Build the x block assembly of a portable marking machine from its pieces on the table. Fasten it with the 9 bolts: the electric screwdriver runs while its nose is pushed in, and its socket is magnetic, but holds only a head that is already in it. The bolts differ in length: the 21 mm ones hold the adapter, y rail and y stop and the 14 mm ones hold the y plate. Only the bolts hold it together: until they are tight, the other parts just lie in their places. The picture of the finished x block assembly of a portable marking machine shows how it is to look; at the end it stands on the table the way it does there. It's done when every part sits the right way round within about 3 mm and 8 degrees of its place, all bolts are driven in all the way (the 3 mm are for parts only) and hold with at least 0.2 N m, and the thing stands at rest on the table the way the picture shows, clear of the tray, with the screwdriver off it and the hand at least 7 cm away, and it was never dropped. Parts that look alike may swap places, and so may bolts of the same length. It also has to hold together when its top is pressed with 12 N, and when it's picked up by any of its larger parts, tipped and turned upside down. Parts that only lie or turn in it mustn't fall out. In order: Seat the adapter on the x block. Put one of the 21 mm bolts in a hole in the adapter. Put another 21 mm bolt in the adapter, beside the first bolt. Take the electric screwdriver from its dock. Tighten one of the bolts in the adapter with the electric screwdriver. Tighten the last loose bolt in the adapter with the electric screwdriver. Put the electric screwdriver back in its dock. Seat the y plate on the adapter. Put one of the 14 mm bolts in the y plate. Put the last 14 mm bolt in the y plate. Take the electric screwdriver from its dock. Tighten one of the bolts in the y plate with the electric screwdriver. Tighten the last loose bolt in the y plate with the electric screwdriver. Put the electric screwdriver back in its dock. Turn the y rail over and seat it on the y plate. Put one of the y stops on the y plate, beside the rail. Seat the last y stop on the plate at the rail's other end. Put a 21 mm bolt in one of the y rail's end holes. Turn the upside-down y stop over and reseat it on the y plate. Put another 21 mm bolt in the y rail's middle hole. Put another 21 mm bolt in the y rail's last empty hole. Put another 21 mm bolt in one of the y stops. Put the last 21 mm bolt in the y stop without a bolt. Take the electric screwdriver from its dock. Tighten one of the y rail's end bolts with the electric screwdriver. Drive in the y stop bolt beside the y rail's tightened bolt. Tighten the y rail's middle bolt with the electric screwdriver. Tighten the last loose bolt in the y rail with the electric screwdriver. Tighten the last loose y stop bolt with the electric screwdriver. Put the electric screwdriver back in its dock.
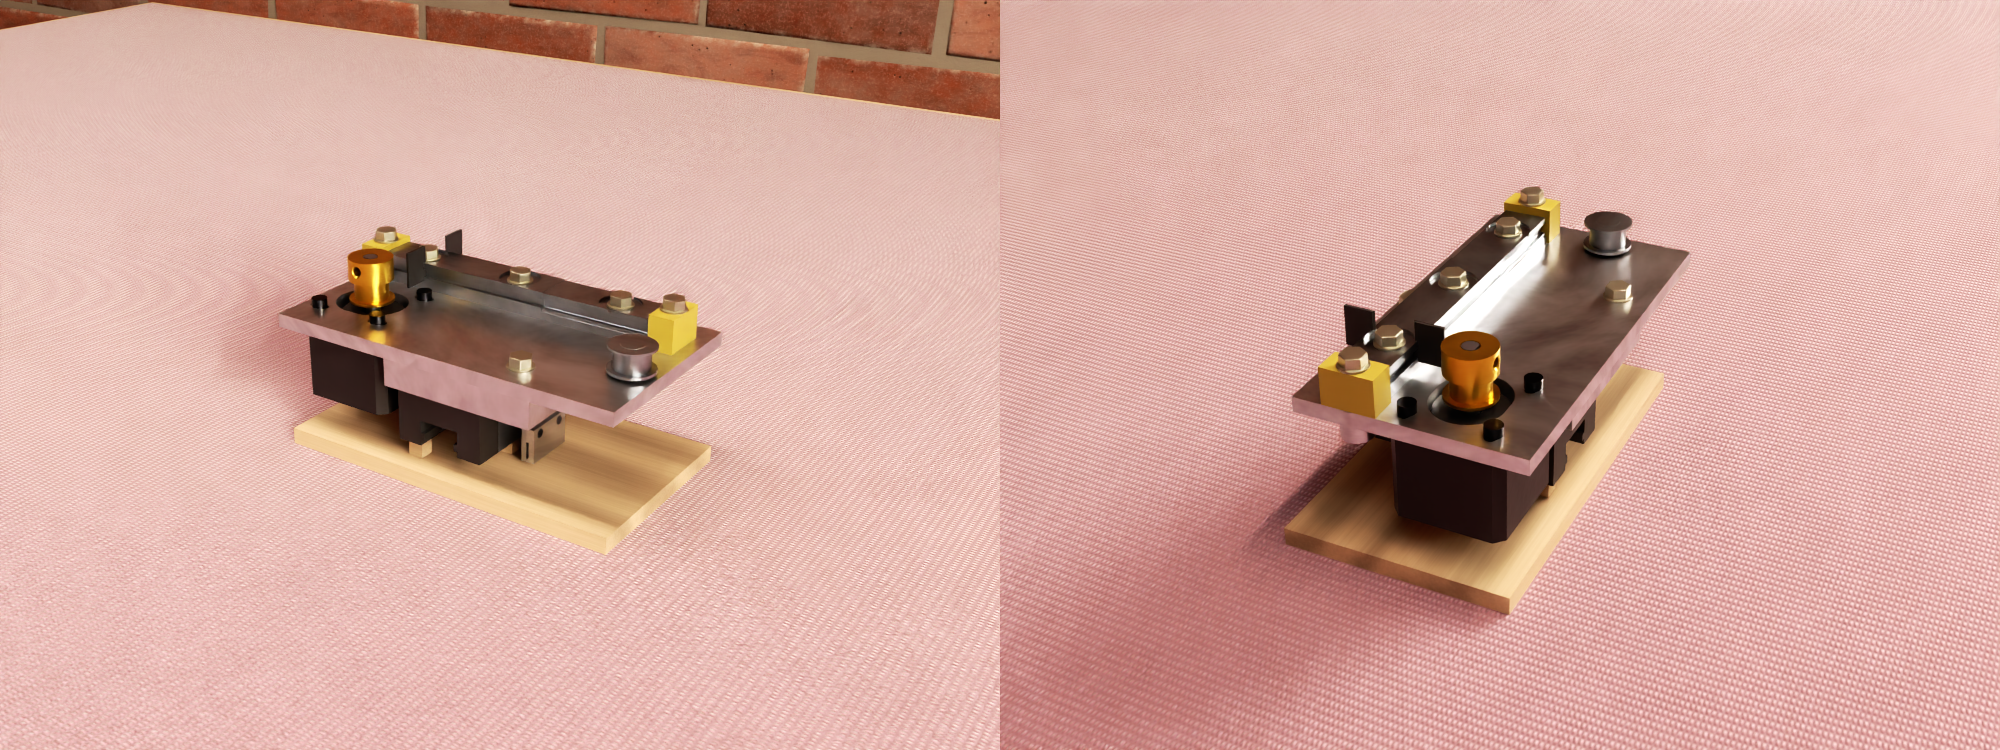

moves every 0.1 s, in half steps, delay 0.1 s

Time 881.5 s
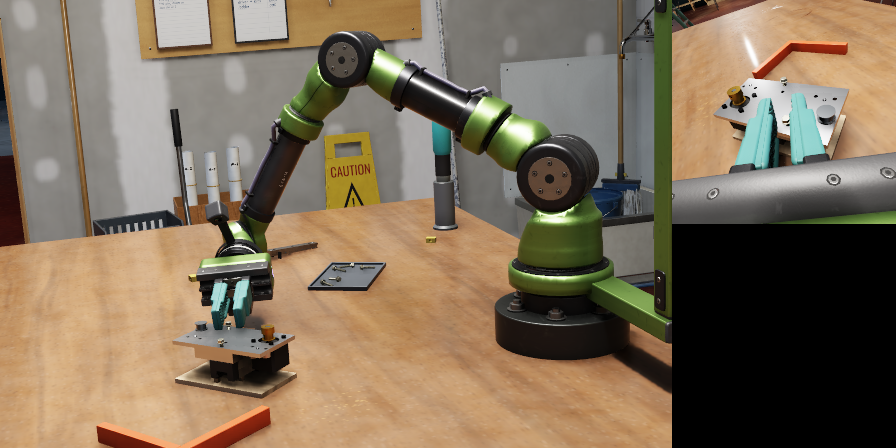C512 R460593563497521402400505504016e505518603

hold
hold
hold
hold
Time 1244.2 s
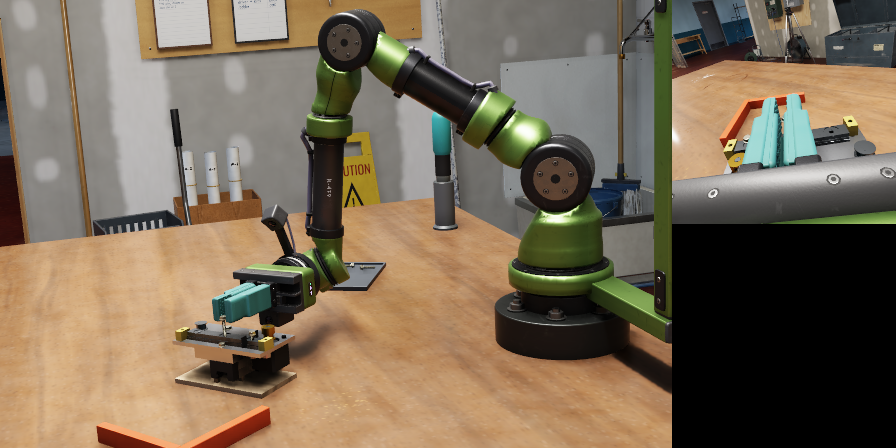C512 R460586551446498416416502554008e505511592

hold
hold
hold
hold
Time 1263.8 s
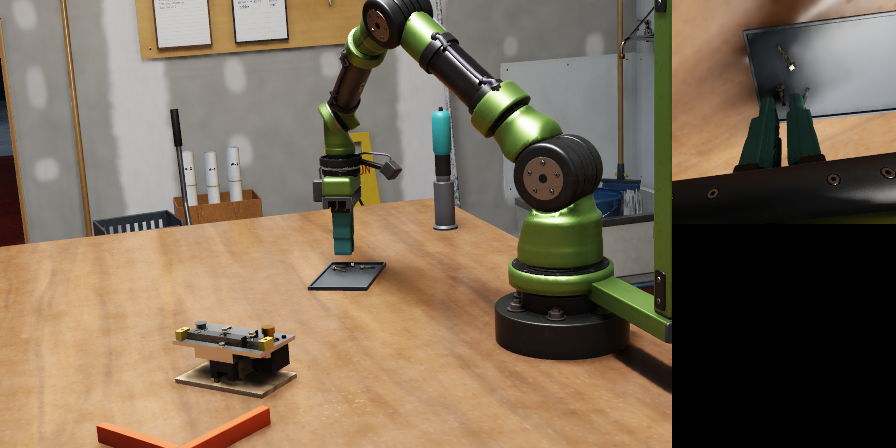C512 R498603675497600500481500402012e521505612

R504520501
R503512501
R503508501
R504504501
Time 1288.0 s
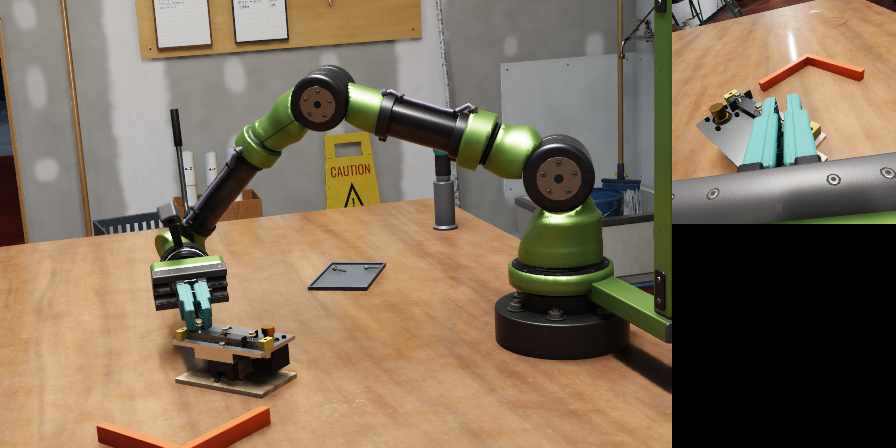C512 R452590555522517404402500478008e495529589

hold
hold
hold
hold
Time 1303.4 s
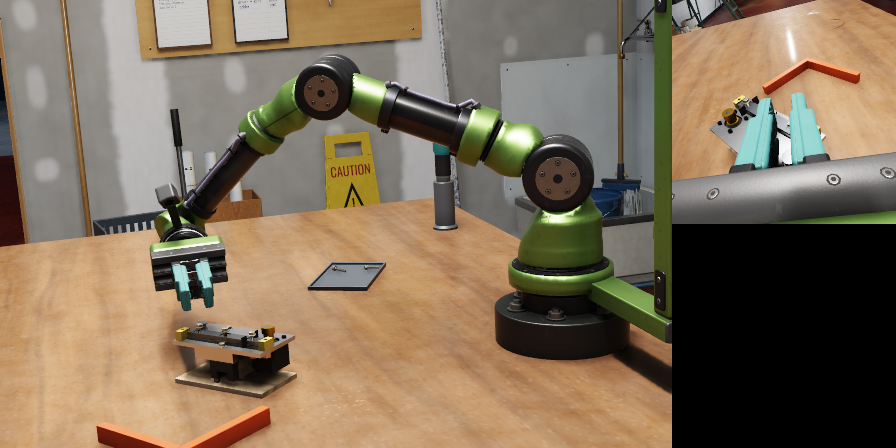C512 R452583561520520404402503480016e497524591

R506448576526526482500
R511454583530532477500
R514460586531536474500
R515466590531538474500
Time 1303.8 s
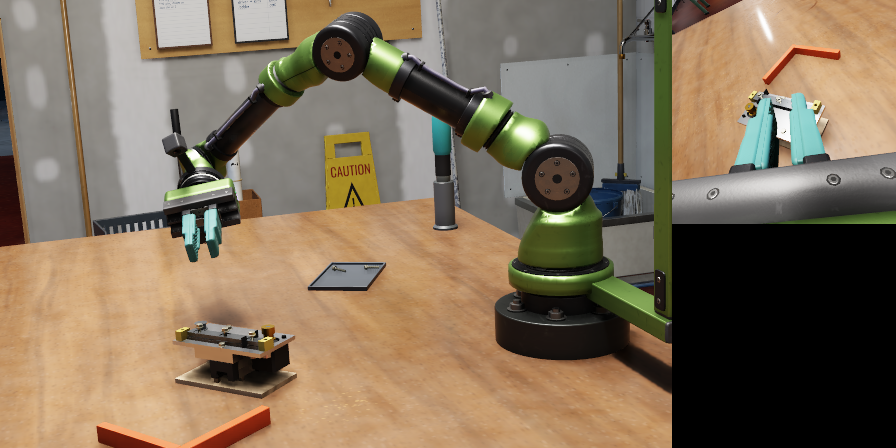C512 R453572576505536407402517501016e504512591

R519474595530542472500e524466483
R523482600530544472500
R527490599530546470500
R531496599530550470500
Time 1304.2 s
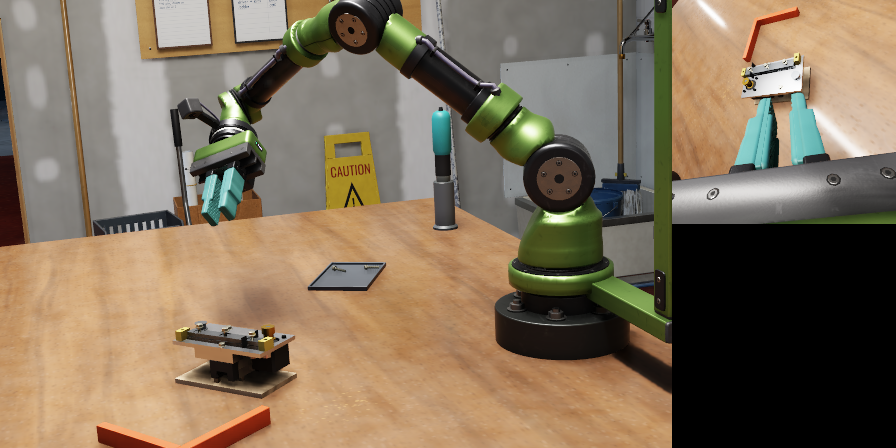C512 R457566597487557419412532536016e510504588

R535502598528552471500
R540508598526552472500
R543516597526554472500
R547522596524554472500e480516486
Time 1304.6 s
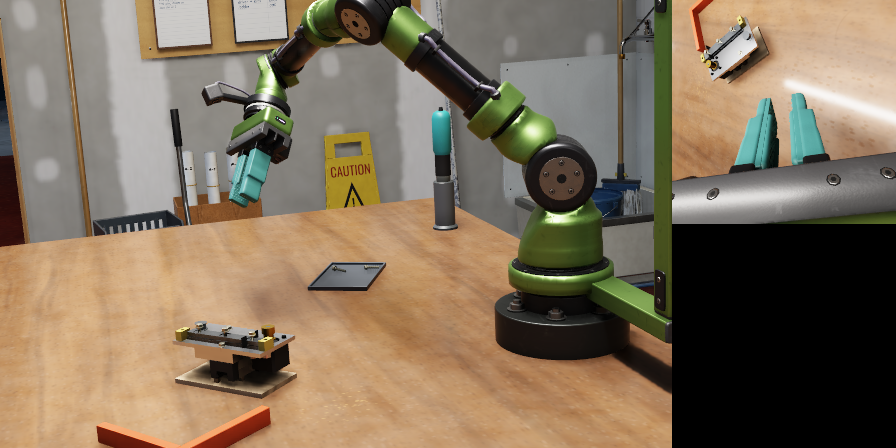C512 R464566618475576440441537571016e512501586

R548528593522556473500
R551534588523556475500
R551540584523556477500
R554546578522554477500
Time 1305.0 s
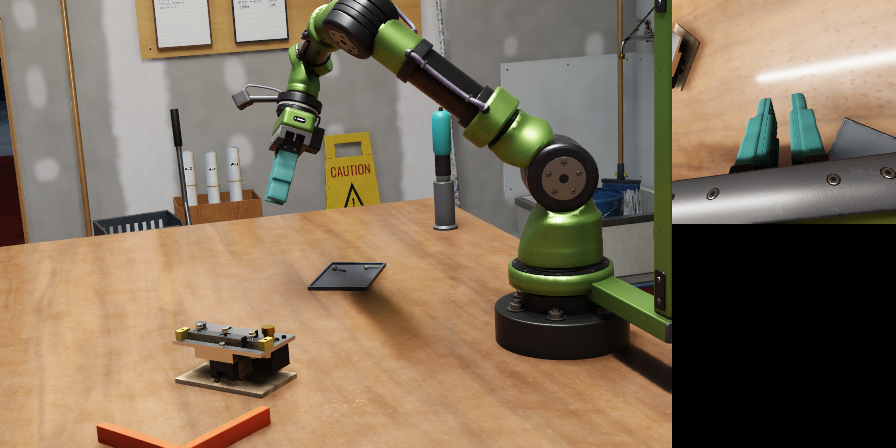C512 R474572638471589465483531594016e507506583

R557552577520554478500
R559558575519554481500
R557562571519552482500
R552562562517546483500e464582513
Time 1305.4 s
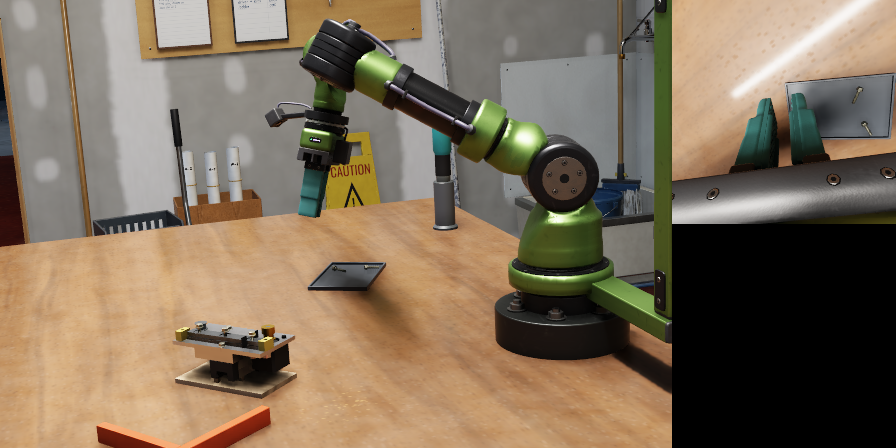C512 R486583655477597490525516595016e499518584

R546558551514540486500
R538550540511530490500
R527536527508520493500
R516520515505512496500
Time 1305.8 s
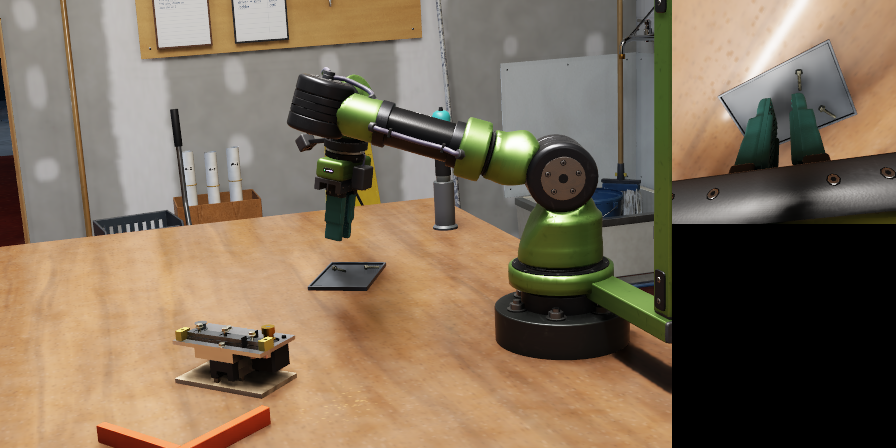C512 R496595667486599506553503585016e493533586

R506508506
hold
R499502498500500500500
hold
R500500500
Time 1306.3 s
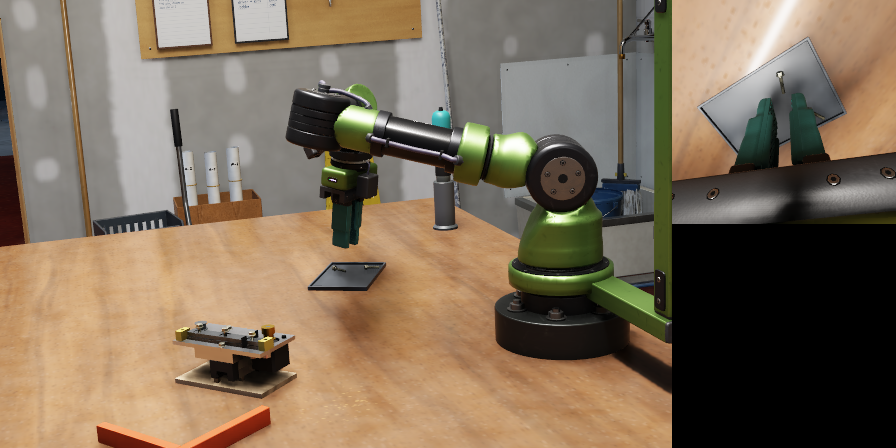C512 R498597669488599509558500582016e492536587

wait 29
R498502501
R492506503
R488512507500502500500
R481516513
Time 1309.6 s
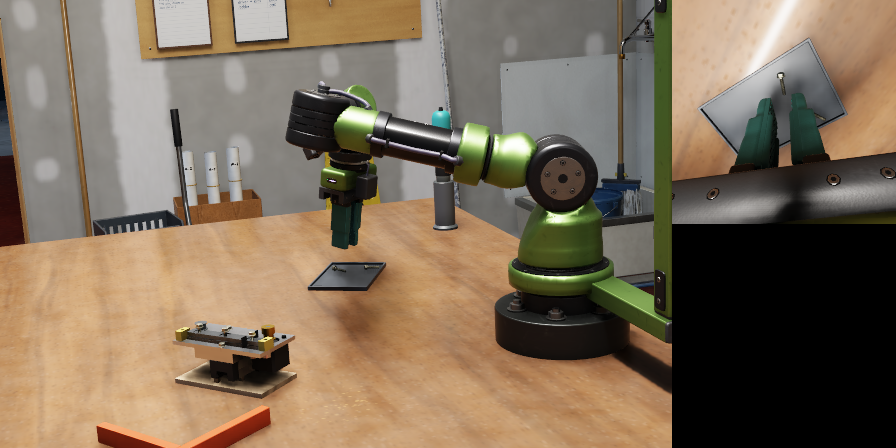C512 R497598669488599509558500582016e492536587

R478522516500502500500
R478528516
R481528513500502500500
R484524510
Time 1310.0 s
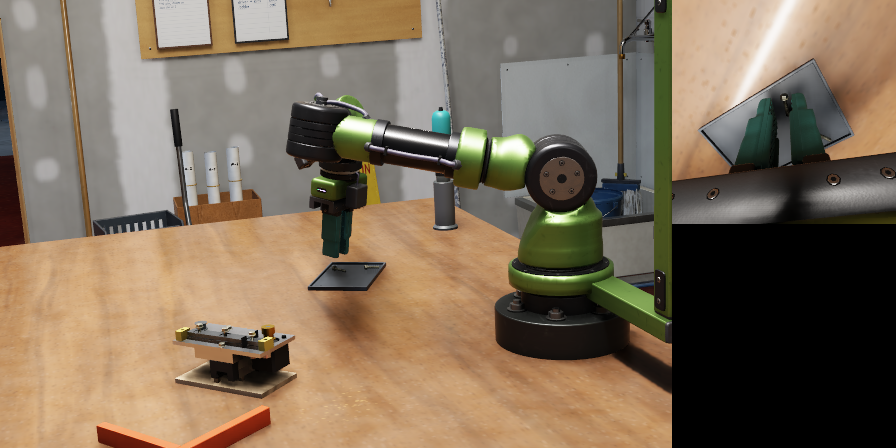C512 R493603672488599509559500581016e492541590

R492518507
R499514504
R501510502
R500508500
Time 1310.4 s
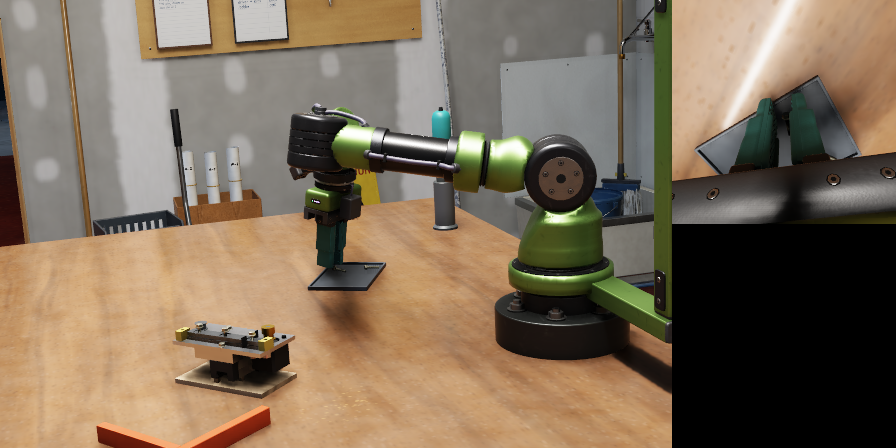C512 R491607673488599508560500580016e491544591

hold
hold
R500500500500500500484
hold
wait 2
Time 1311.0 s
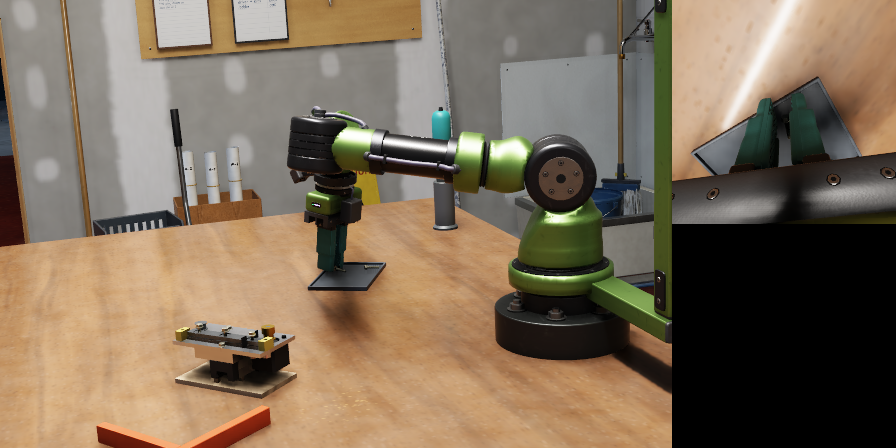C512 R491608673488599509560500580016e491544591

hold
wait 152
R500498500
R500492500
R501482497e499496496
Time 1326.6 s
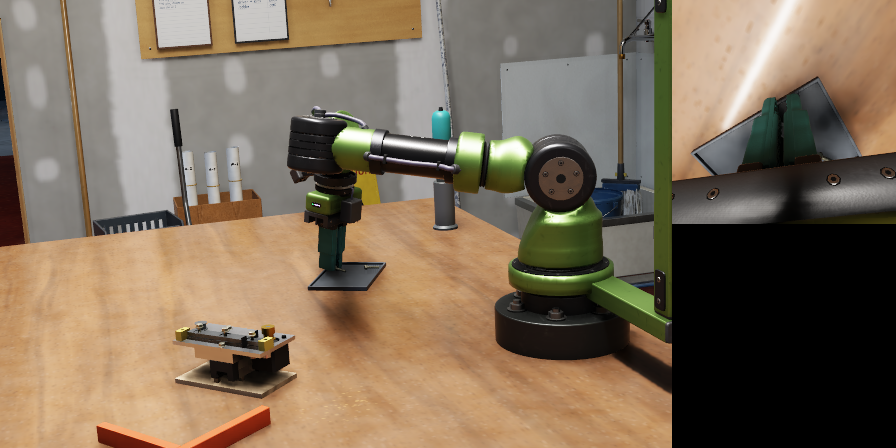C512 R491608673488599509560500580008e491544591

R502474489499496496500
R505470477495488493500
R503472454490478489500
R503478433485468482500
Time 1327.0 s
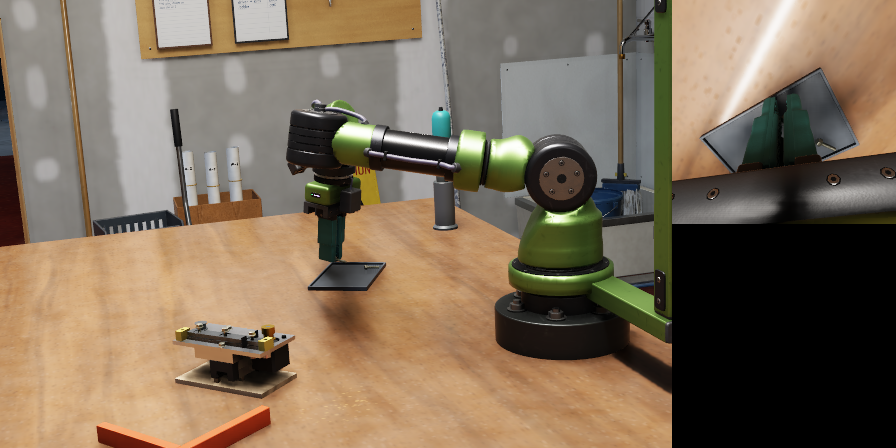C512 R492603671490599507556500583008e491541589

R507490414480458475500
R512498402477452472500
R517502398475448471500
R523502398473444472500e506476445
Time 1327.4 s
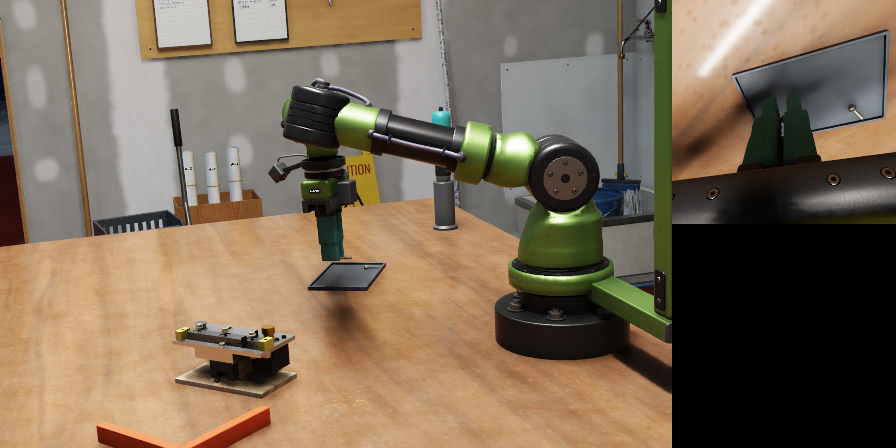C512 R493600654506600494531504595008e492533580

R527500399471442472500
R532500401470442470500
R537494408470440470500
R539490414468440471500
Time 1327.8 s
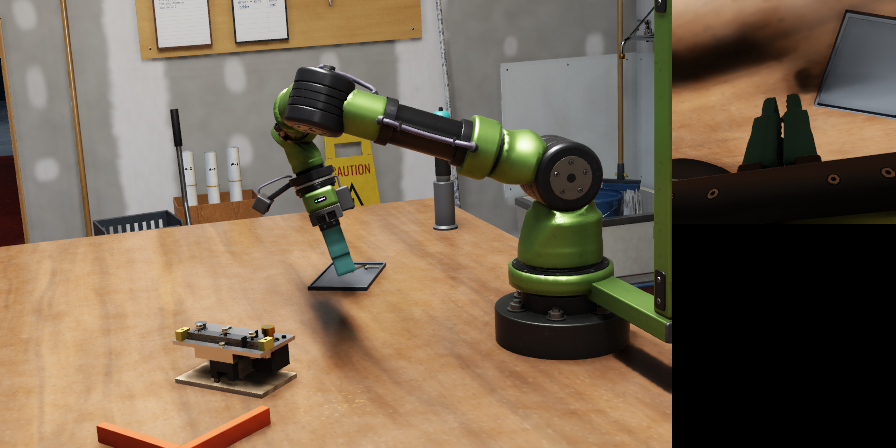C512 R499600633531593483493520598008e494528568

R542484421468440471500
R544480427468440469500
R544478433468440469500
R543476442470442468500e525480451
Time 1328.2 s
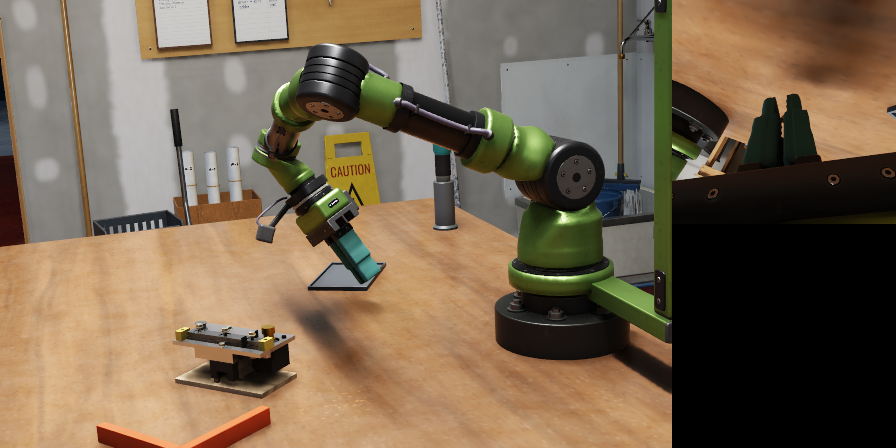C512 R508597616558580484460545579008e498521557

R538472452470442468500
R534472458468444469500
R530470464470444468500
R527470469471444468500
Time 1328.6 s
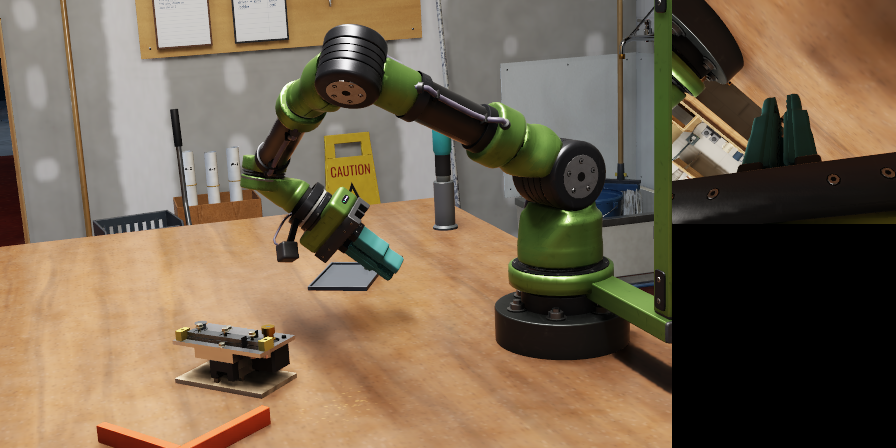C512 R516592605578562497446571545008e504516548

R525470474471446466500
R522470477471446466500
R515470484473448465500e530490464
R510472488474448465500
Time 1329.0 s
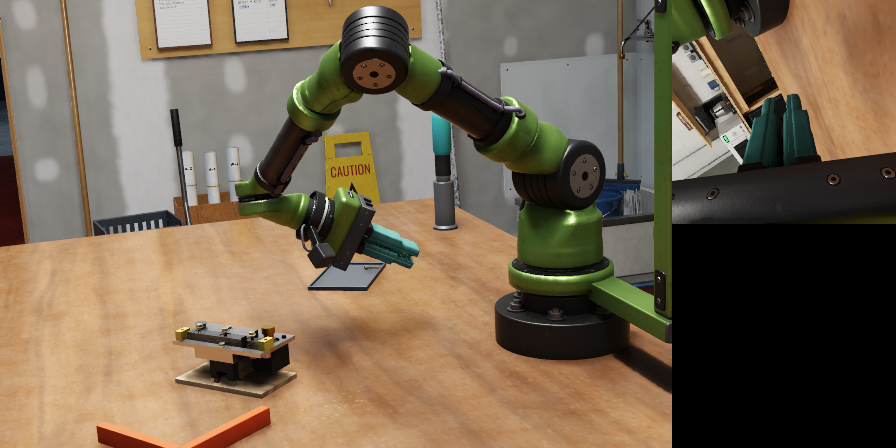C512 R522585599588544521454589507008e511512541

R505474490476448462500
R500476489476448462500
R497476491478450461500
R491478493480450463500
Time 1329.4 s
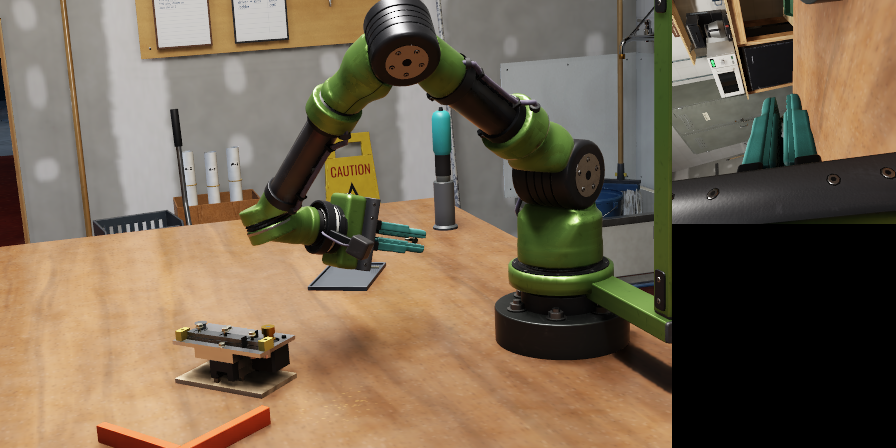C512 R524580597584526548483596477008e518510534

R486480490484452461500
R481482490485452459500
R479484488485452459500
R474486486488452460500
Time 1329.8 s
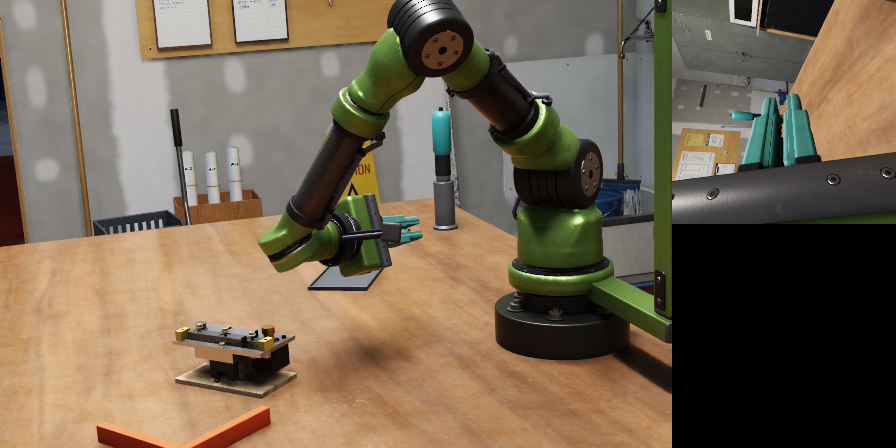C512 R521575595567512574522591465008e525508528

R470488481490452459500
R468492477491452458500
R467496474496452459500
R464498470498452460500
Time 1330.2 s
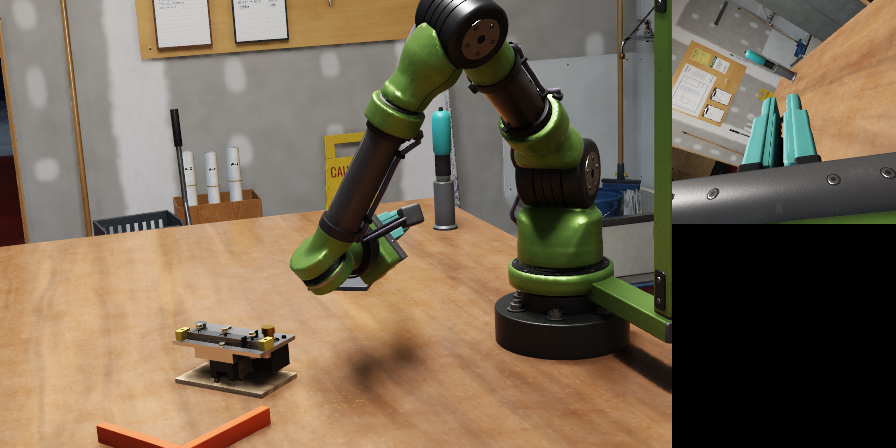C512 R515573591539503592560575473008e533506524

R463500467498454460500
R461502463500454460500e526490495
R463504456503452461500e517488505
R465506451505452462500e513486508
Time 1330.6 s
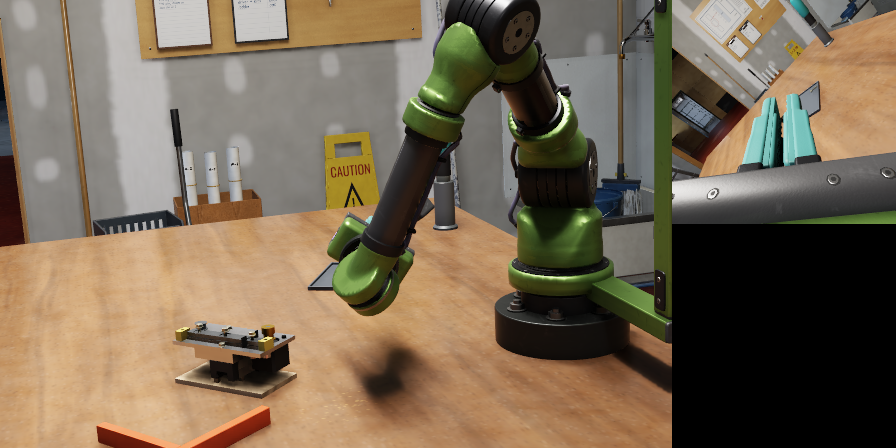C512 R507572584504497600585553498008e539505521

R468510446508452463500e508490505
R468514441511452464500e505494502
R470518434511452464500e504500499
R473522431513452466500e501502497
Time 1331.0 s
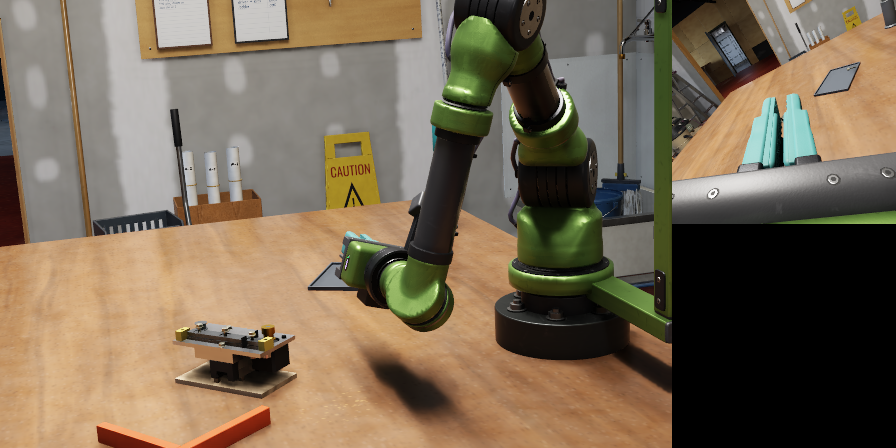C512 R500574573468495594591527533008e541503522

R481520435513456472500
R485518442511464477500e508504493
R491514457508474482500e499502498
R494510472506482487500
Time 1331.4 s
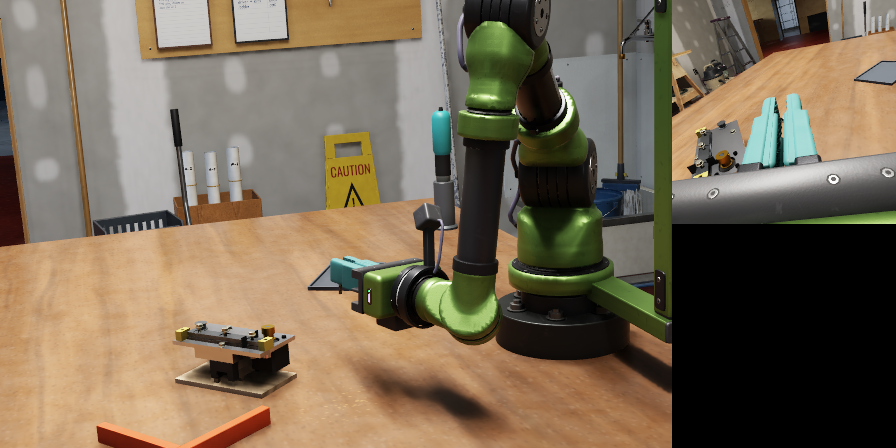C512 R496579559439497579579504561008e543504521

R497506486
hold
R500500500500498500500
hold
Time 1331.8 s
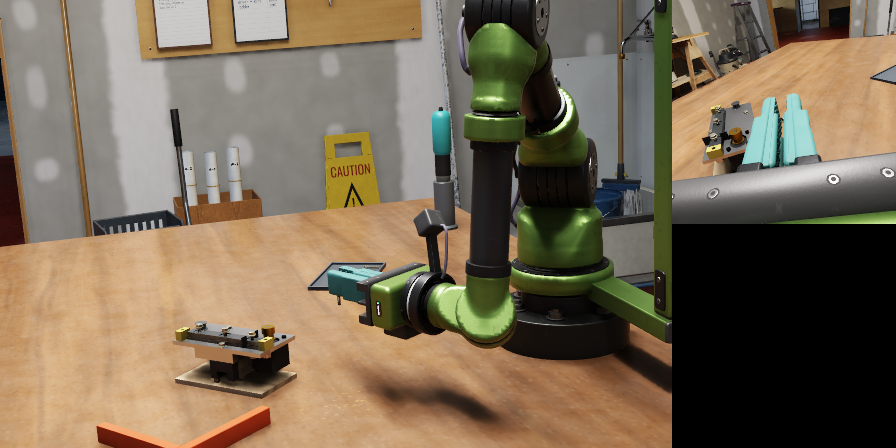C512 R495580555433499574574497567008e543504520

R500500500500500500500
hold
hold
hold
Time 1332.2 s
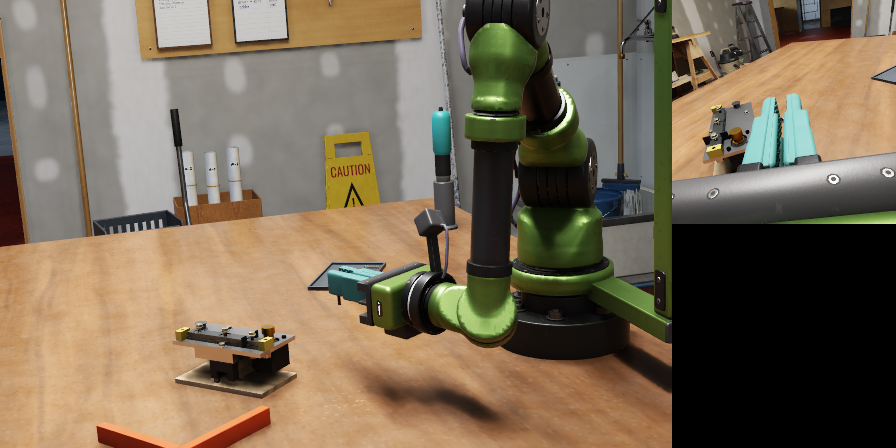C512 R495580555432499573573497568008e543504520

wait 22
R493500498
R485500493
R474504486
R463508479
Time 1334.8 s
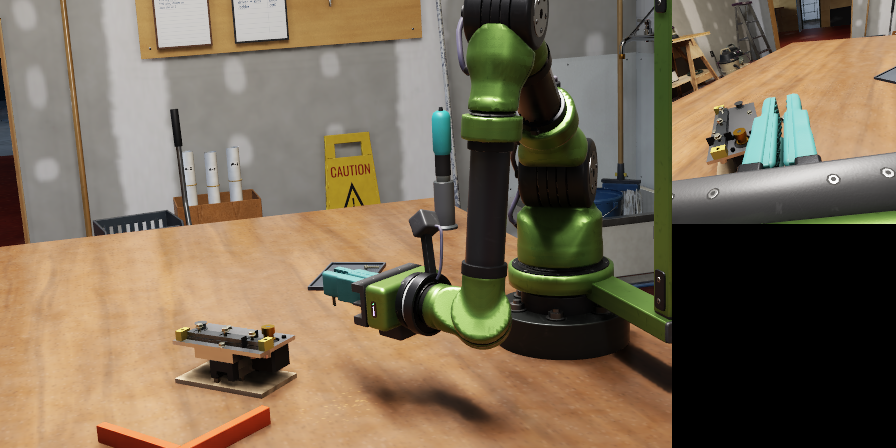C512 R493580554432499574574497568008e543504520

R453510475e477516495
R446510468
R444510469
R446510473
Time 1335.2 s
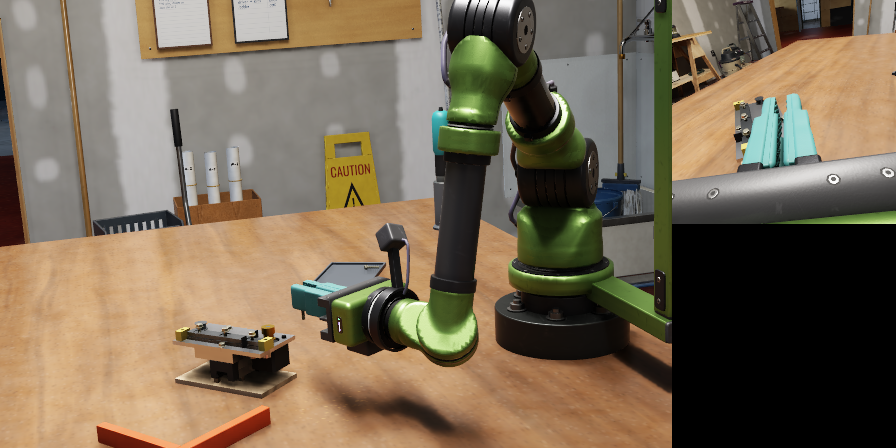C512 R482582548432499574574497568008e539508519

R457510480
R467508484
R477506489
R487504494
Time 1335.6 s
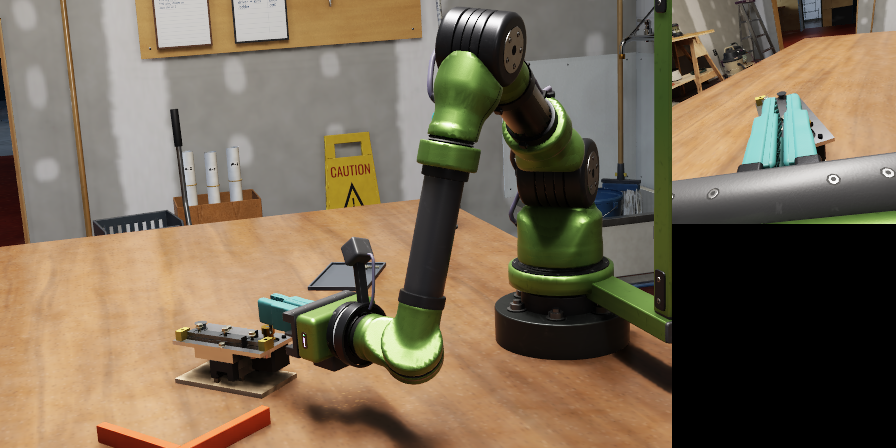C512 R474584544432499574574497568008e535512517

R495502498
hold
hold
hold
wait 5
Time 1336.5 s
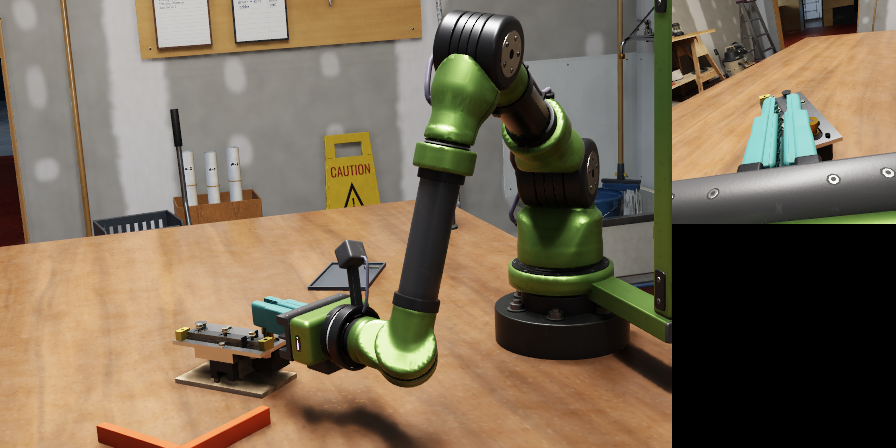C512 R473585543432499573573497568008e535513517

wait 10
R500500500498500501500
R502500499497500499500
hold
R502502499
R500504500
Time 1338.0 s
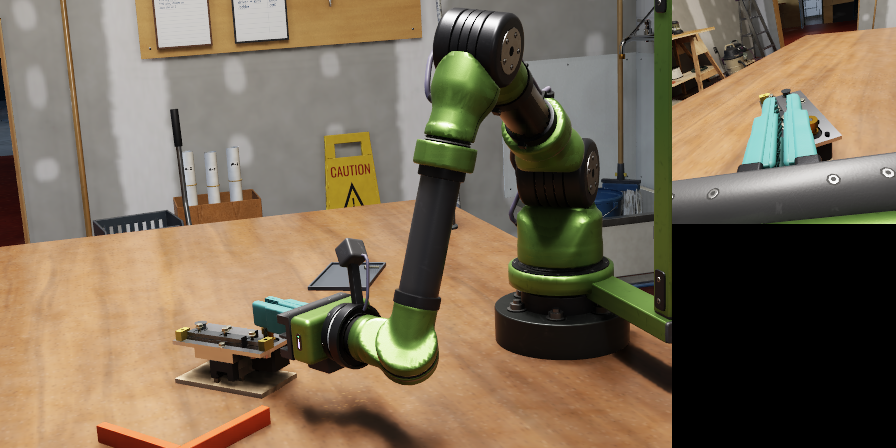C512 R473585543432500573573498568008e535512517

hold
hold
R500502500
hold
R500502500
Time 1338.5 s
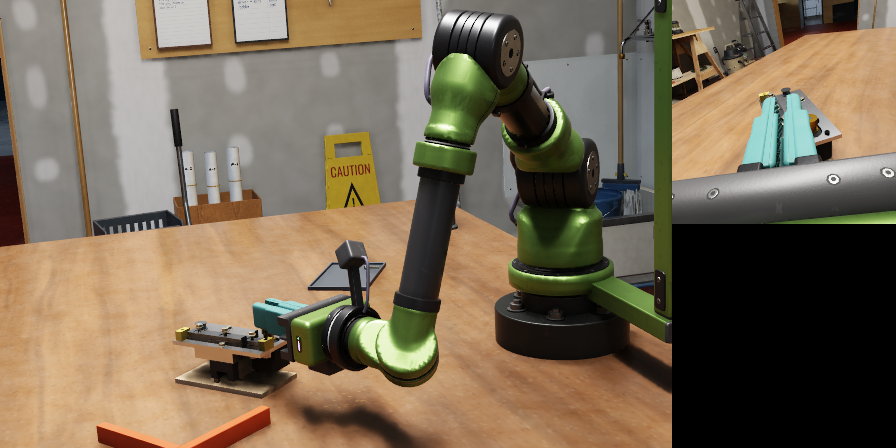C512 R473585543432500573573498568008e535513517

hold
hold
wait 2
Re527506482
hold
